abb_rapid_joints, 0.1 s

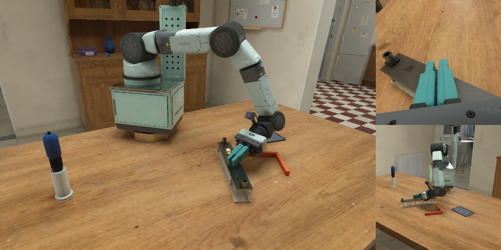R joints -75 77 10 78 -66 87 -20, 251 383 72, 77 -53 -37, -57 -82 0, 6. Camera 911 387 472, -89 -21 -40, -24 97 2
MoveAbsJ [-75.1,76.8,9.7,78.2,-65.9,87.2,-19.9], vmax, fine, tool0;
g_MoveTo 6.2;

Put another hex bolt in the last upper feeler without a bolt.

MoveAbsJ [-78.3,81.8,7.1,72.4,-65.9,93.7,-21.0], vmax, fine, tool0;
g_MoveTo 0.2;
